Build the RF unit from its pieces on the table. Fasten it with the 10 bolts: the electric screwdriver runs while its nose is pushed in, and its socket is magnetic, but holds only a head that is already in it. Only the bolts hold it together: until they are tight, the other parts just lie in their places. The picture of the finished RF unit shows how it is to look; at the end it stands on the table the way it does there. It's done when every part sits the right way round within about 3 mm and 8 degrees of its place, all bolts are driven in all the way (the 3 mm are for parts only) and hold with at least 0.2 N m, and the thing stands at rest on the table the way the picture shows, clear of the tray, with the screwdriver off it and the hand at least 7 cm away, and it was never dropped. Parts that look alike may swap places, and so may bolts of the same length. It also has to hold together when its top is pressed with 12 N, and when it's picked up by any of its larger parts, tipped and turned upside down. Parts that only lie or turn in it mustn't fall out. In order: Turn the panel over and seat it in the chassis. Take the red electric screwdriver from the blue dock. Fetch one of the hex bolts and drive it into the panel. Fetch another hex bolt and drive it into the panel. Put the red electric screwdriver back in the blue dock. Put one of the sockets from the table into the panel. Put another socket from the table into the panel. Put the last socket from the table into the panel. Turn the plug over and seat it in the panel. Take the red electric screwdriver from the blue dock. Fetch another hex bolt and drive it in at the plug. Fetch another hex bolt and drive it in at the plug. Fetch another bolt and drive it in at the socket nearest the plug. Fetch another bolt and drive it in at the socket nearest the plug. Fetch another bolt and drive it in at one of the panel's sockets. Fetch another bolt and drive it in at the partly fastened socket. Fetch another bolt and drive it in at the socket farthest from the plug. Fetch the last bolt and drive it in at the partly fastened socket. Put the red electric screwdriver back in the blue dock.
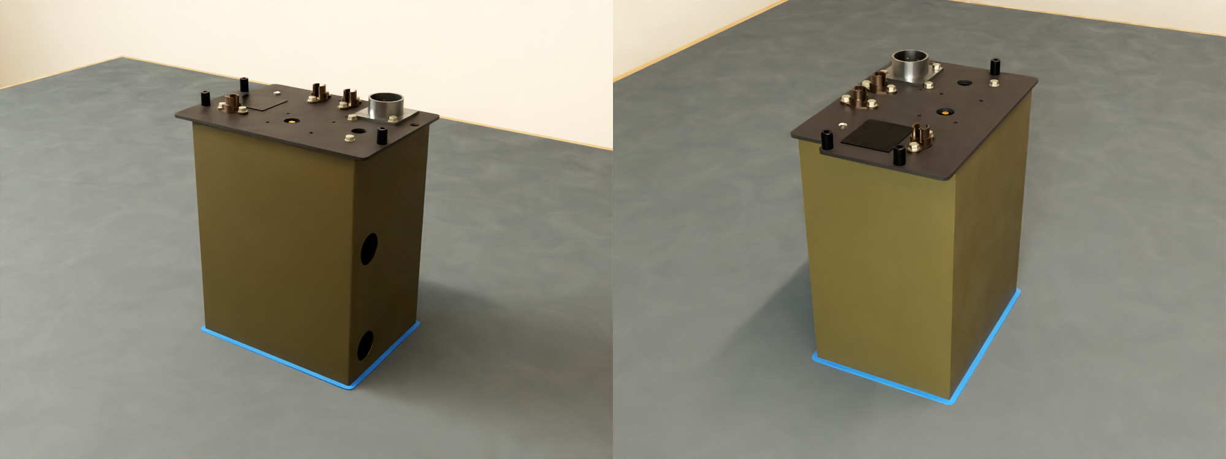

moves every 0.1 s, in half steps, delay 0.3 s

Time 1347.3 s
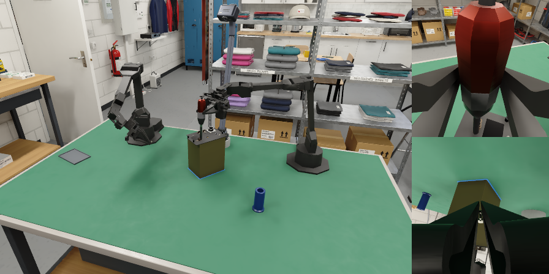C527 R438651530575566488489530595001 L495608513438530427422492562033

R629432503520522460500 L501452501498502507500
R620442503524524461500 L499436501497502503500
R606454503528524466500 L491414508499504501500
R593464503528522468500 L481392518500508503500
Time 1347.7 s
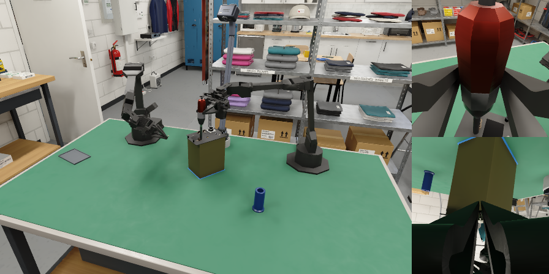C527 R459643530585551486503521598001 L495608513438530427422492562033

R573480503522518474500 L468390536505512506500
R548500502 L456398555507516507500
R527514500 L451414570504516510500
R510520499502504496500 L450430576500514511500
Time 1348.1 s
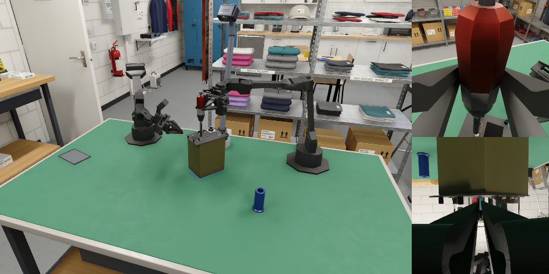C527 R477637530591537482518505598001 L494603514439532428423495564033

R506514500 L454446570497512514500
R504506502 L458462558494510514500
L473466536495506515500
L492462512495502515500
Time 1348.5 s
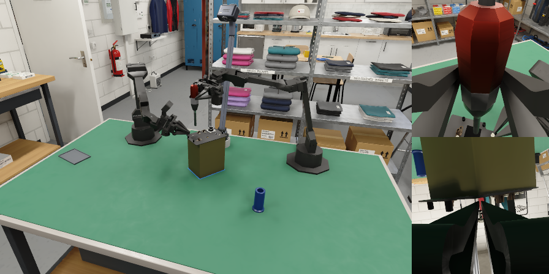C527 R482639530592532479523497597001 L486594522434534433428494569033

L509458495497500517500
L513462485497498514500
L516470482
L521464481
